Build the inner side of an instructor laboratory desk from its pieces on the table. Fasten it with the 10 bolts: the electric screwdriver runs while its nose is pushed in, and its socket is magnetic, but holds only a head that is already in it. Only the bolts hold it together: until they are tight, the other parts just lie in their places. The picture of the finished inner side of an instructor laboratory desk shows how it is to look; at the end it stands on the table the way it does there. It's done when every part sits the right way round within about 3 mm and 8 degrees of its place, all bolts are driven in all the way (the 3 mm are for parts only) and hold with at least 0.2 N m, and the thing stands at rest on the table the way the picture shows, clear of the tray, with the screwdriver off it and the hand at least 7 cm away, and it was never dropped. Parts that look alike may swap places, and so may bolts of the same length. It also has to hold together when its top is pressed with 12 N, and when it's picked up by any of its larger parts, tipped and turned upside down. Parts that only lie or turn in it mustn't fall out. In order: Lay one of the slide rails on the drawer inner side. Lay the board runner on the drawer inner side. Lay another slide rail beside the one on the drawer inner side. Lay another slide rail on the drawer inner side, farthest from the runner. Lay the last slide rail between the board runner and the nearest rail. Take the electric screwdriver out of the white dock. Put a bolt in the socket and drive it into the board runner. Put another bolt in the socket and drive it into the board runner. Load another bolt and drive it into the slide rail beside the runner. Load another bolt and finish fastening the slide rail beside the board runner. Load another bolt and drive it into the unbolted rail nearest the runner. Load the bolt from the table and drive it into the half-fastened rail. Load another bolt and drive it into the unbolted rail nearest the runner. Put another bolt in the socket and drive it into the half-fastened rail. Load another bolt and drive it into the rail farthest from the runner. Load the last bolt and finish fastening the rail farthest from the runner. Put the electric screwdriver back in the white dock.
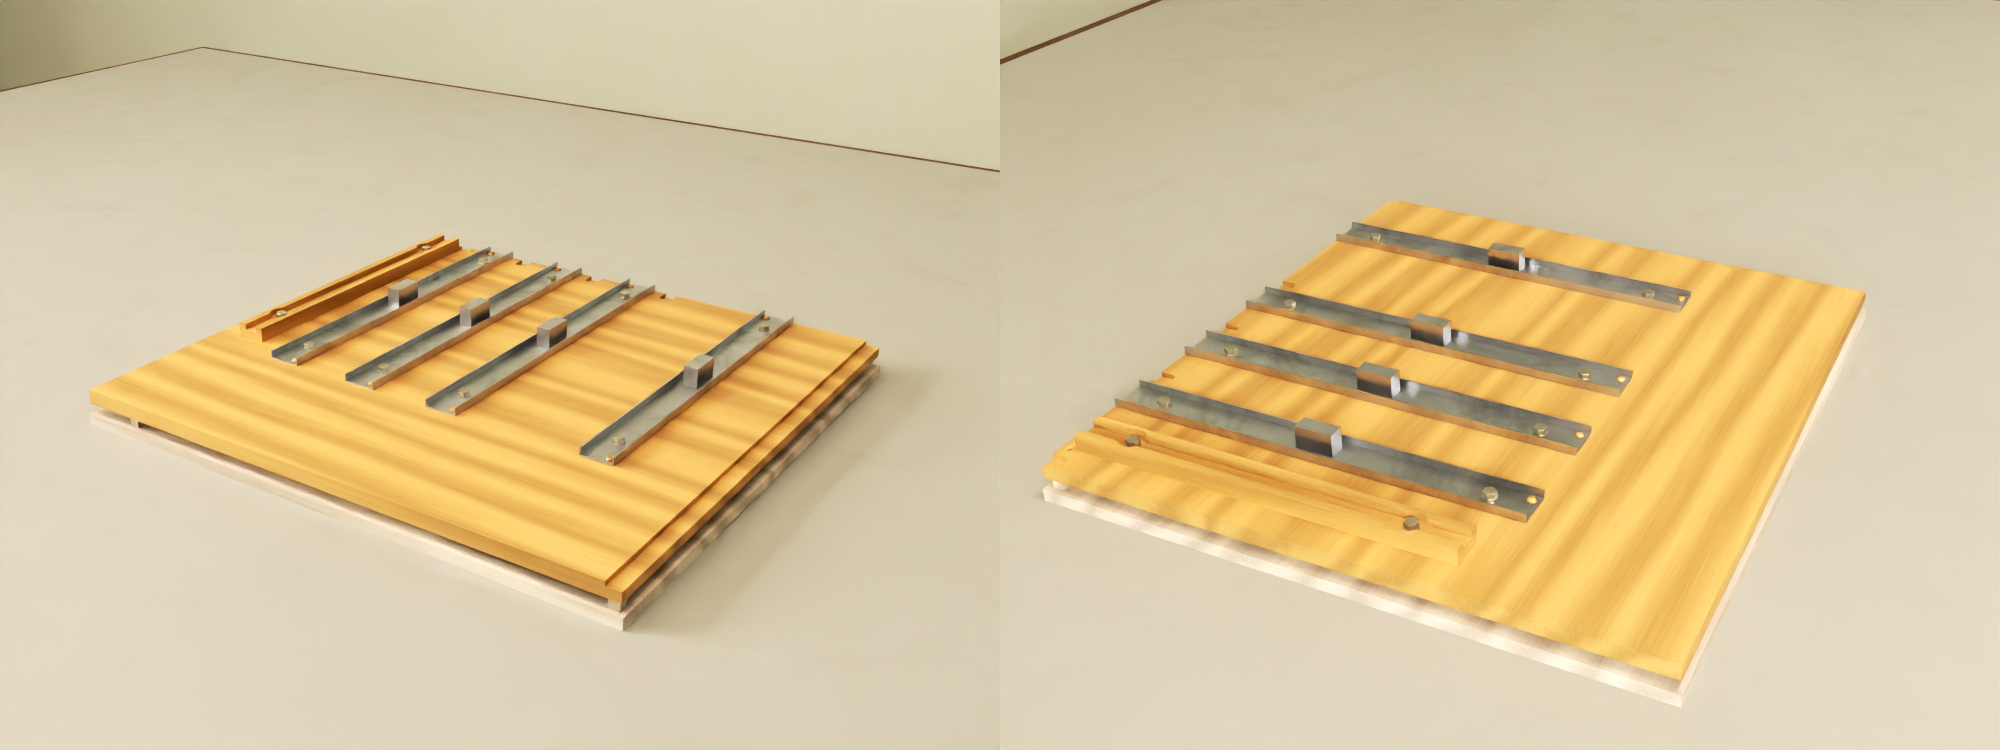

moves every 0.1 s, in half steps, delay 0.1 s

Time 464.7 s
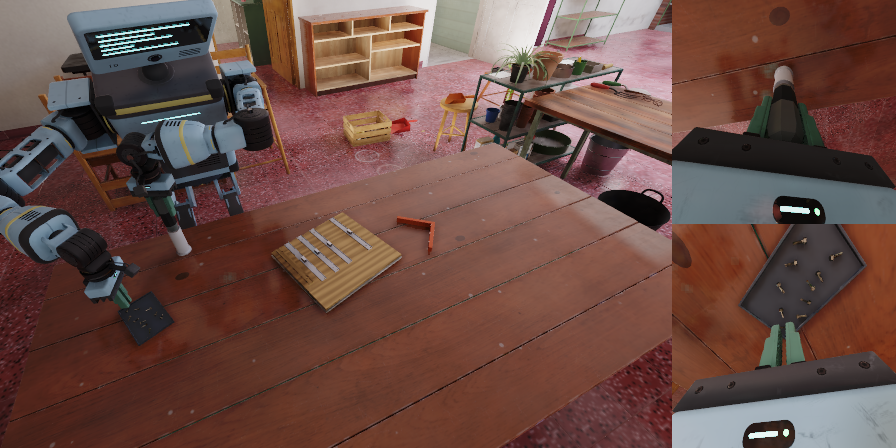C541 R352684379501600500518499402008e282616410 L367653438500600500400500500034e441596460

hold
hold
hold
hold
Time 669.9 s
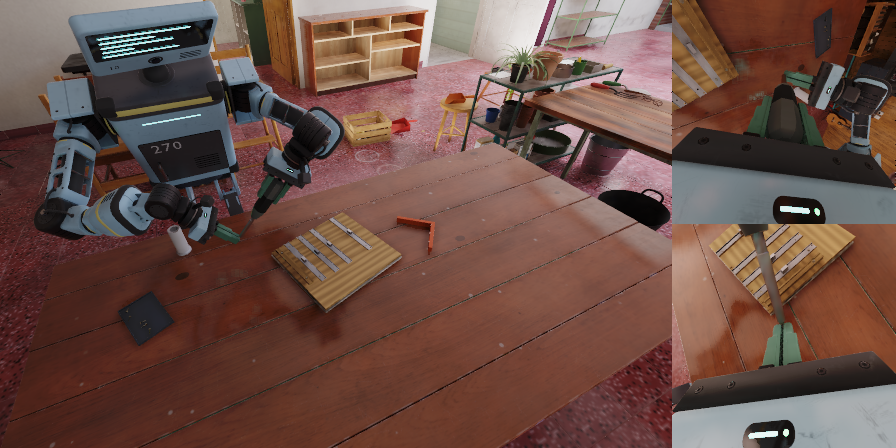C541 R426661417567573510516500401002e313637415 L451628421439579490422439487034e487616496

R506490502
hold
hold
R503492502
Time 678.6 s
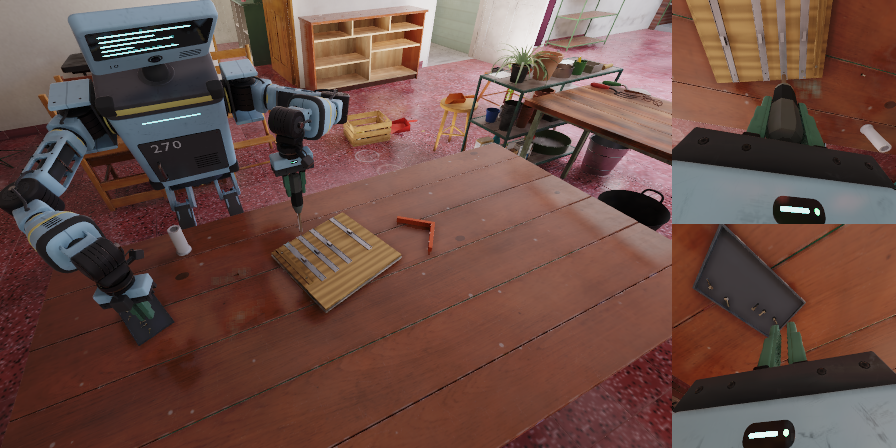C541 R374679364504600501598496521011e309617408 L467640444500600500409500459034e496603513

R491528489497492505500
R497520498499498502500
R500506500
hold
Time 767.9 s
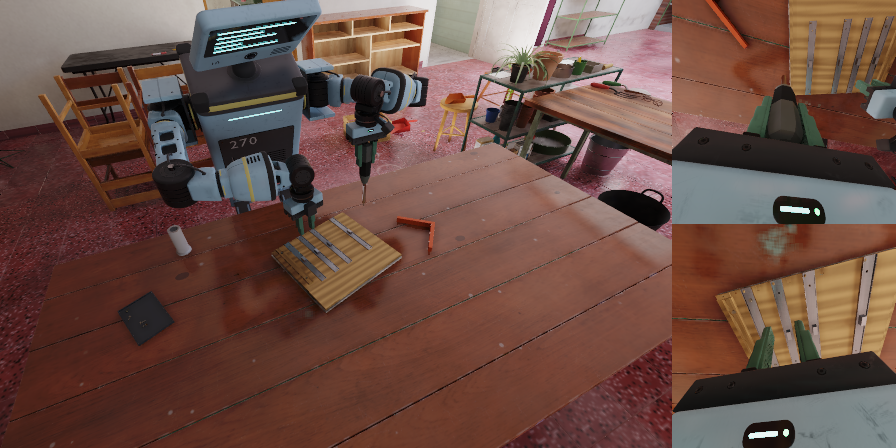C541 R473671437500600500577500564030e398613418 L520629466501600500409500459034e563597526

hold
hold
hold
hold
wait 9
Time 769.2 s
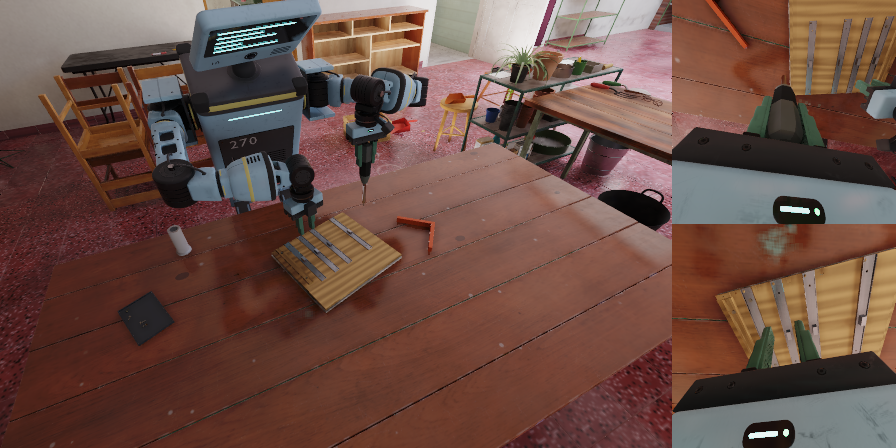C541 R473671437500600500577500564030e398613418 L520630466501600500409500459034e563597526

hold
hold
hold
hold
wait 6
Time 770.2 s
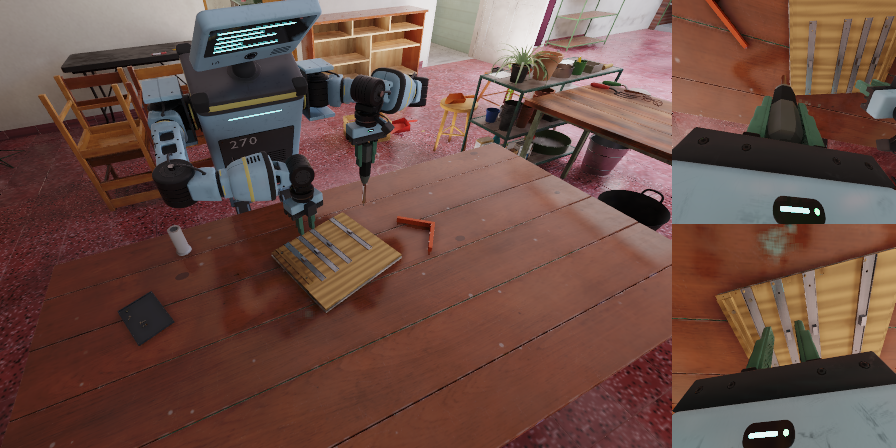C541 R473671437500600500577500564030e398613418 L520630466501600500409500459034e563597526

hold
hold
hold
hold
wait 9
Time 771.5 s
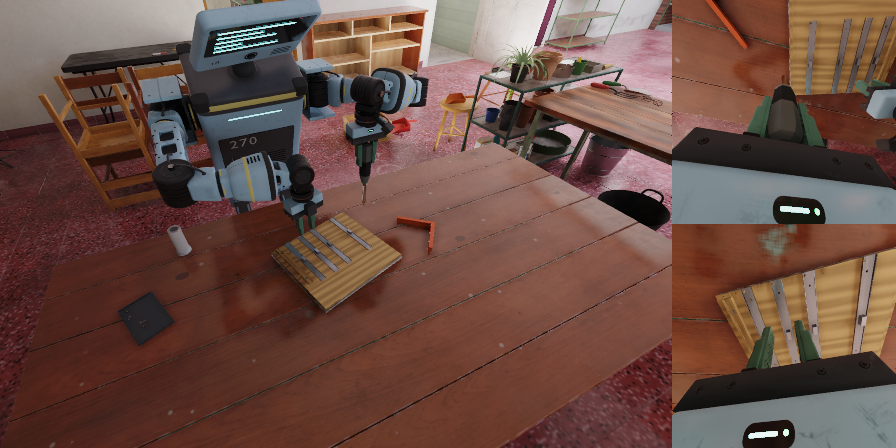C541 R473671437500600500577500564030e398613418 L520630466501600500409500459034e563597526

hold
hold
hold
hold
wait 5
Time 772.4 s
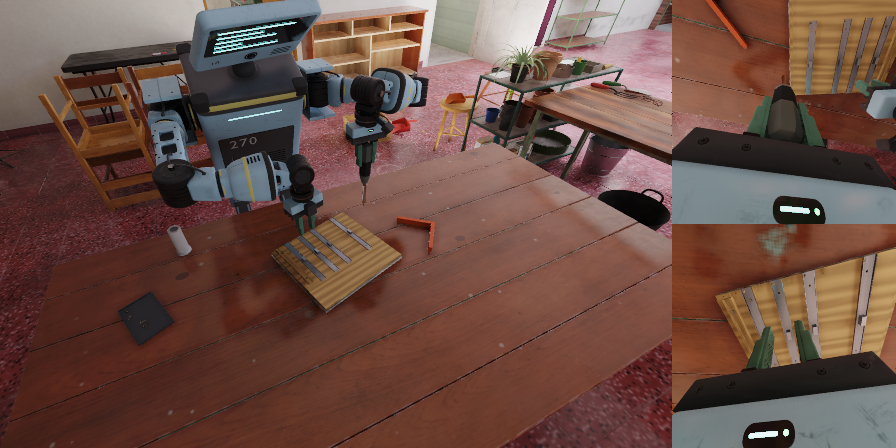C541 R473671437500600500577500564030e398613418 L520630466501600500409500459034e563597526

hold
hold
hold
hold
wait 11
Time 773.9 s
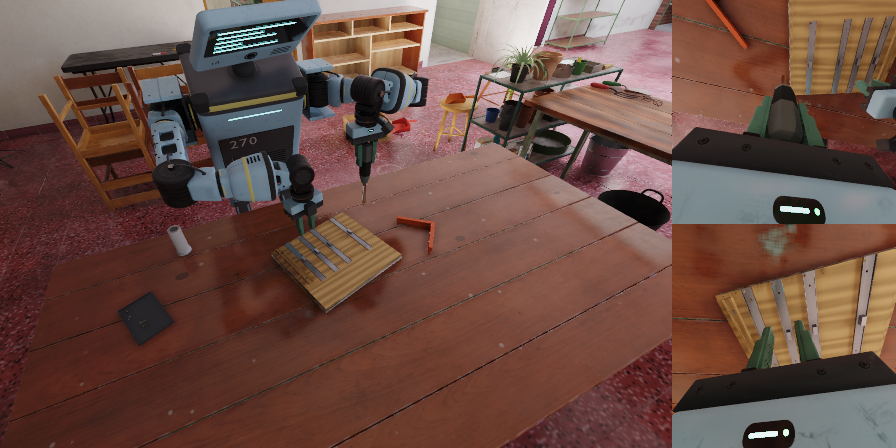C541 R473671437500600500577500564030e398613418 L520630466501600500409500459034e563597526

hold
hold
hold
hold
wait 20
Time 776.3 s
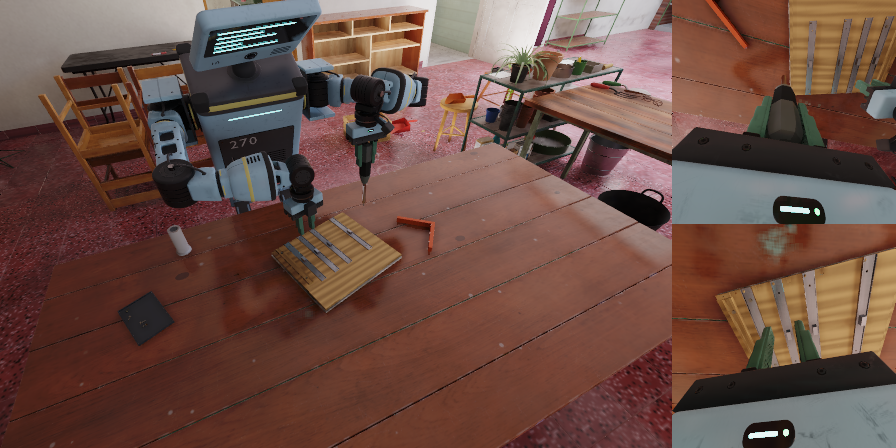C541 R473671437500600500577500564030e398613418 L520630466501600500409500459034e563597526

hold
hold
hold
hold
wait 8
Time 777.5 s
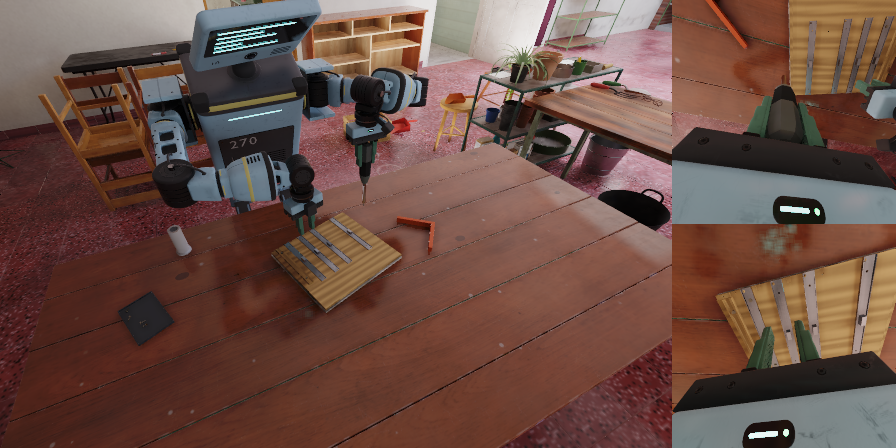C541 R473671437500600500577500564030e398613418 L520630466501600500409500459034e563597526

hold
hold
hold
hold
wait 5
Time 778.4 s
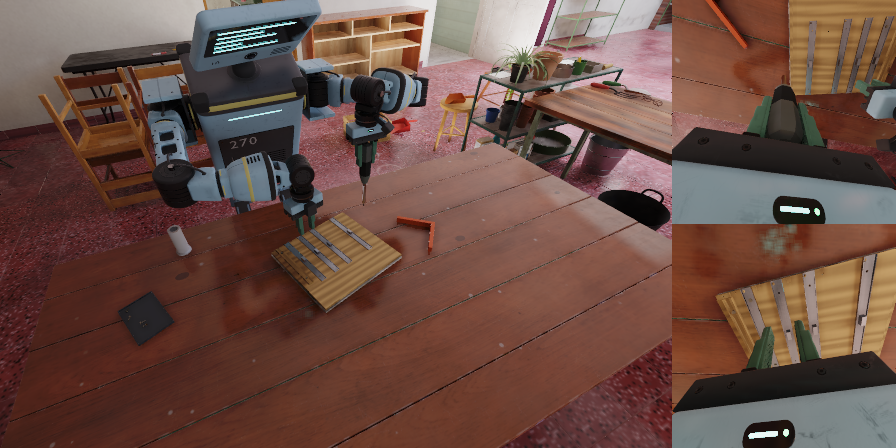C541 R473671437500600500577500564030e398613418 L520630466501600500409500459034e563597526

hold
hold
hold
hold
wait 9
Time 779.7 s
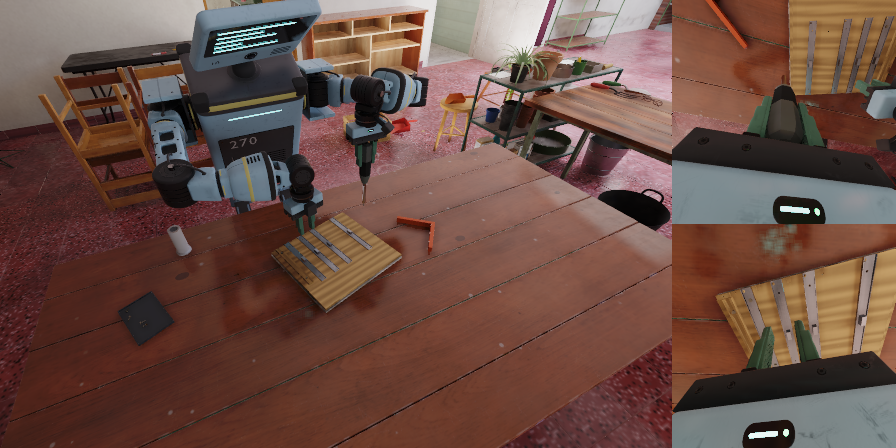C541 R473671437500600500577500564030e398613418 L520630466501600500409500459034e563597526

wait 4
R497500500500502500500
R491502496500510500500
R481504492500522500497
R466504486500534500507
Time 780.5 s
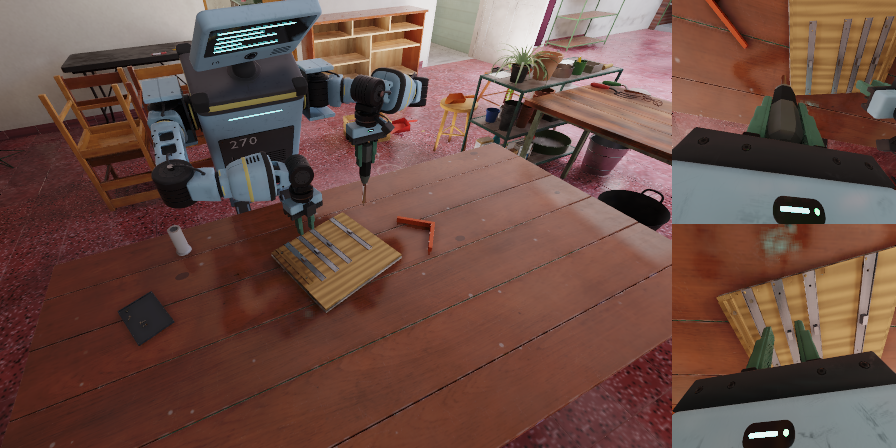C541 R472672436500600500579500562030e397613418 L520630466501600500409500459034e563597526

R453502480500546500506 L494498498
R447504478500552500500 L481500492
R446508477502554501497 L464502482e491492467
R445508474502554501500 L442502471e482478449
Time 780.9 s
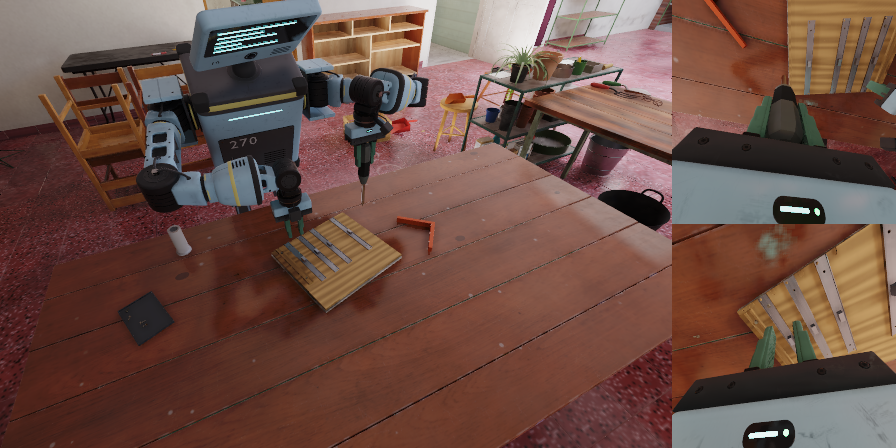C541 R463672433501600500594499533025e387614415 L518630466501600500409500458034e562597524

R446506472500554500500 L423504463
R447506475500554500500 L409508459e465488417
R444510478500554500496 L405514458502500501500
R448504476499554502500 L404506455
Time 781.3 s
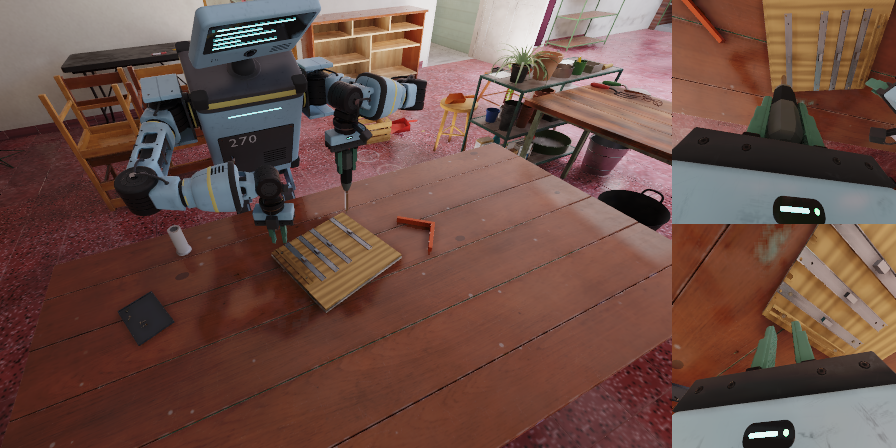C541 R451674427501600501600500492022e375615414 L502632458501600500409501459034e557594510

R448506476499556502500 L403506457499500502500
R447508475500556500500 L402506458e439494420
R447508475500554500495e443502501 L407508459
R447508478500554500500 L419512465
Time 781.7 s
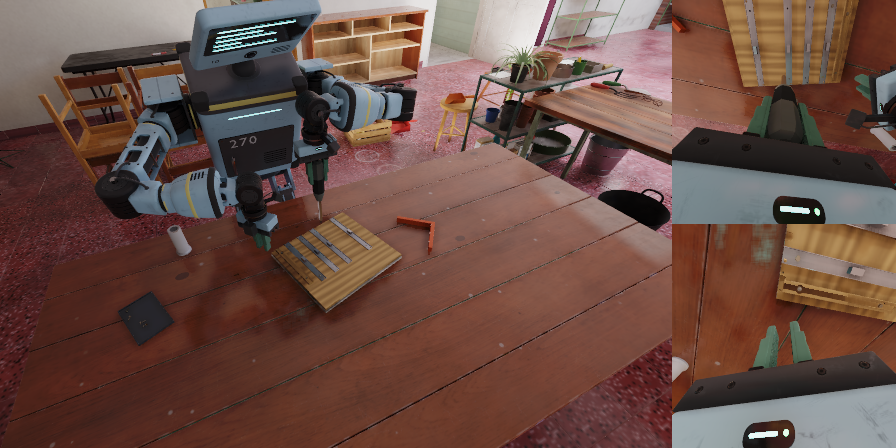C541 R439676422501600500587500452018e362617413 L481634449500600500409500458034e544593490

R448508476500554500500 L438516474499500502500
R447510475500554500500 L468524487
R448506473500554500496 L492522497
R448504476500554500500 L500512503
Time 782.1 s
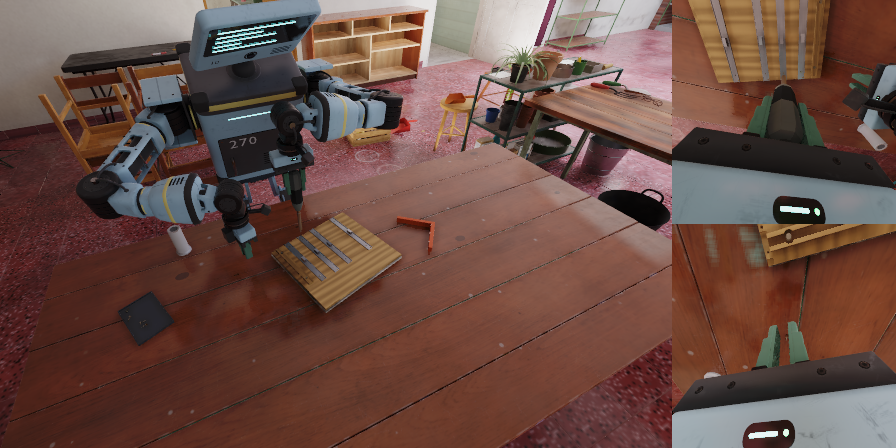C541 R427677416501600500560500420013e350617415 L467638443500600500409500458034e534594481

R449508479499552502500
R455518481499544502500 L500498500
R469524485500532500500
R486528492500516500500
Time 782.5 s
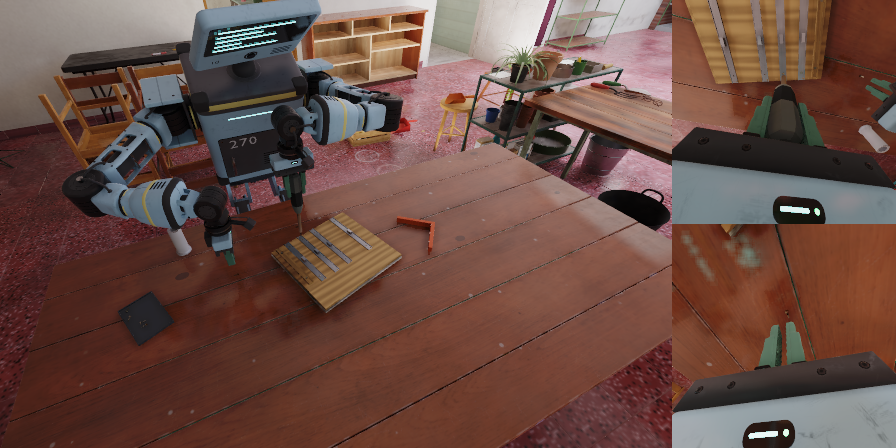C541 R417680411500600499526499403009e340618418 L467640443499600500409499458034e534595481

R497526498
hold
hold
R500500500
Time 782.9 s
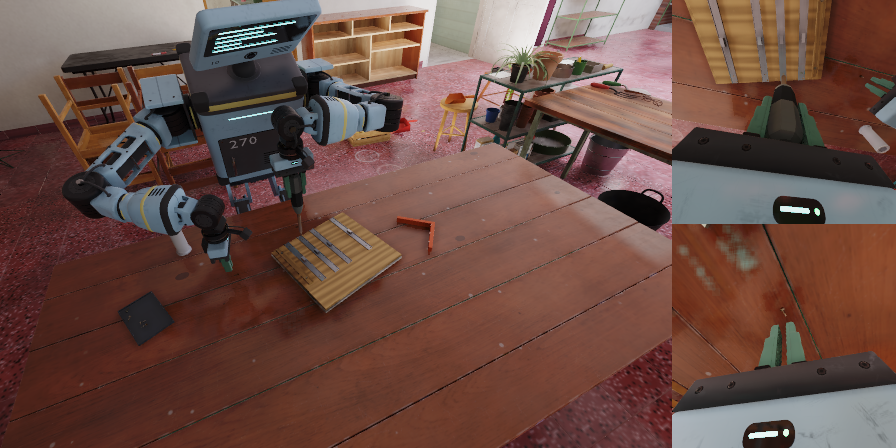C541 R415685410500600500519500402009e338620419 L467640443499600500409499458034e534596481

hold
hold
hold
hold
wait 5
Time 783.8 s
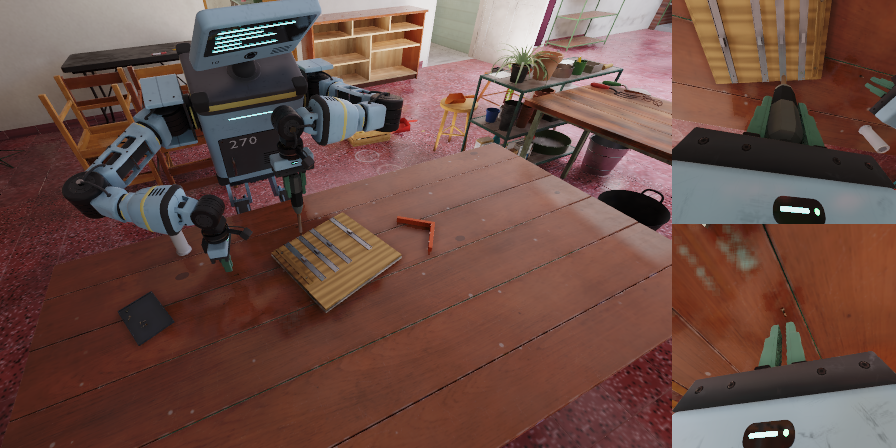C541 R415685410500600500519499402009e338620419 L467640443499600500409499458034e534596481

hold
hold
hold
hold
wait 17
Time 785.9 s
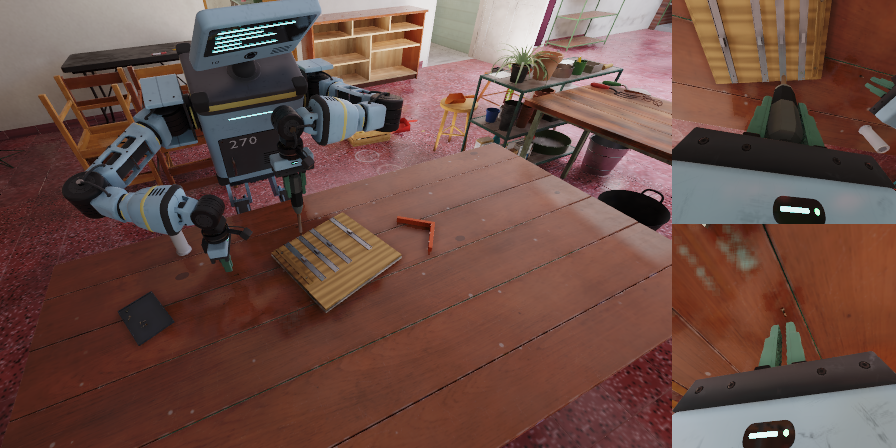C541 R415685410500600500519499402009e338620419 L467640443499600500409499458034e534596481

hold
hold
hold
hold
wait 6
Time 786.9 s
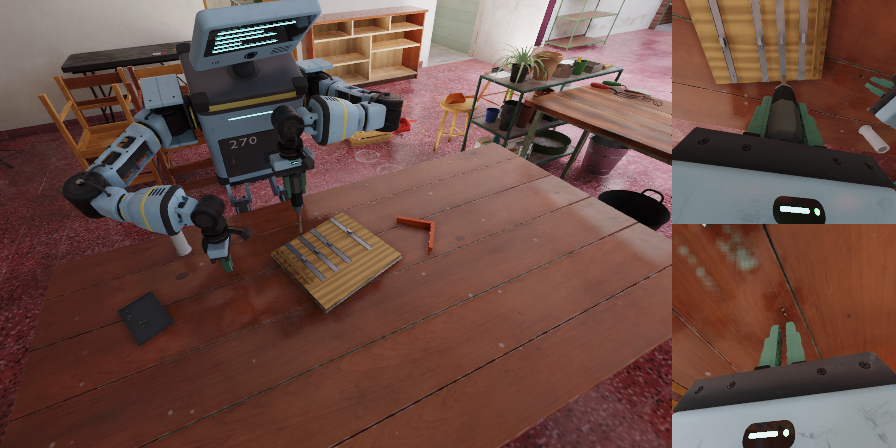C541 R415685410500600500519499402009e338620419 L467640443499600500409499458034e534596481

hold
hold
hold
hold
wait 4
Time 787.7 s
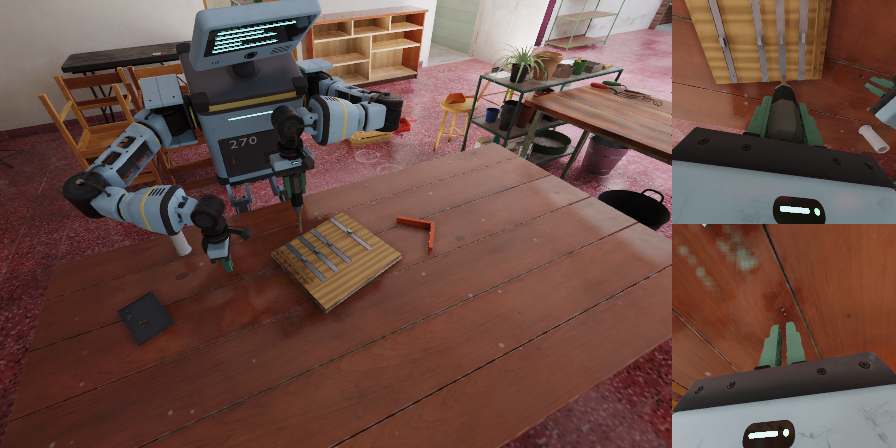C541 R415685410500600500519499402009e338620419 L467640443499600500409499458034e534596481

hold
hold
hold
hold
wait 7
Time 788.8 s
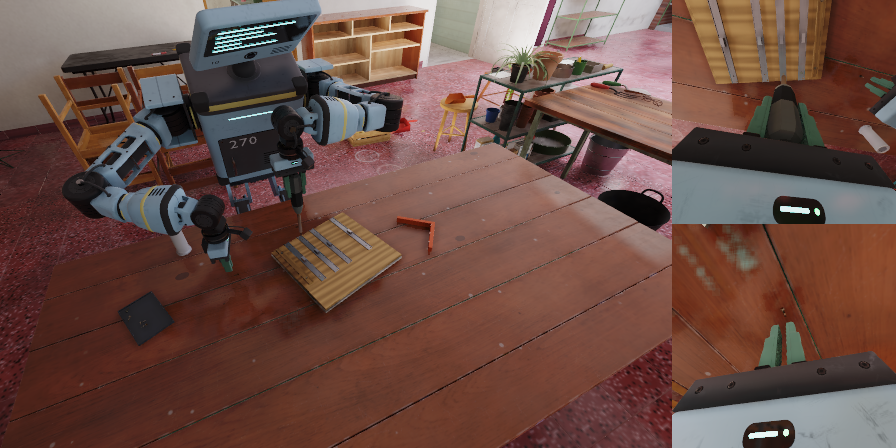C541 R415685410500600500519499402009e338620419 L467640443499600500409499458034e534596481

hold
hold
hold
hold
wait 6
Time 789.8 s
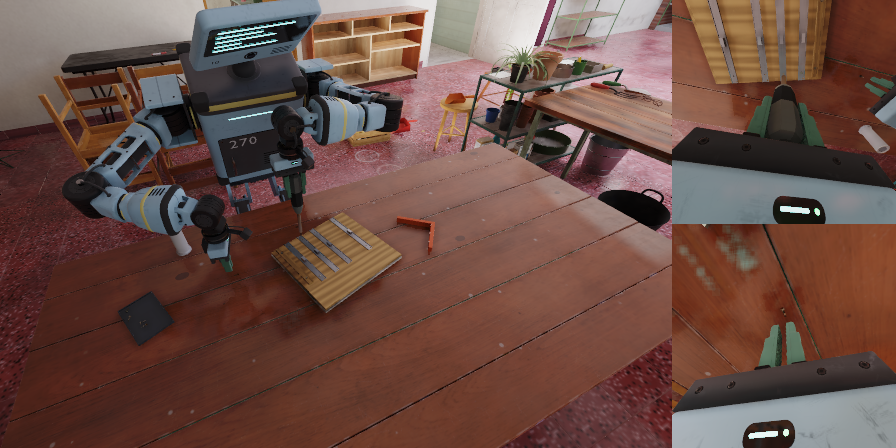C541 R415685410500600500519499402009e338620419 L467640443499600500409499458034e534596481

hold
hold
hold
hold
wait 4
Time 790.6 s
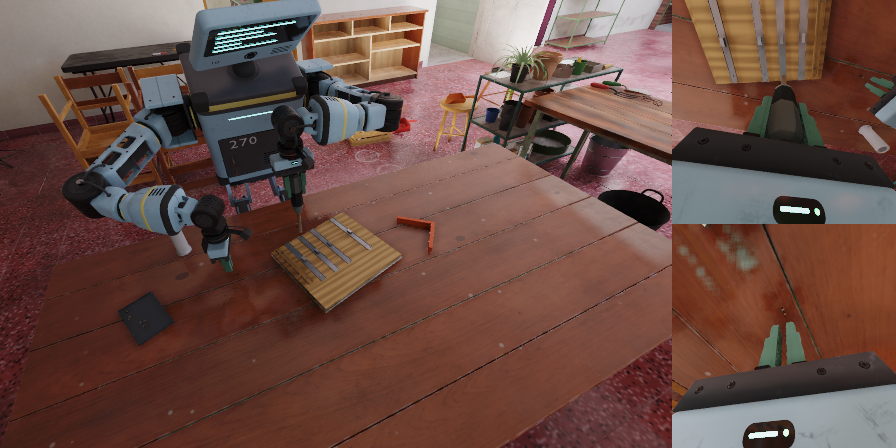C541 R415685410500600500519499402009e338620419 L467640443499600500409499458034e534596481

hold
hold
hold
hold
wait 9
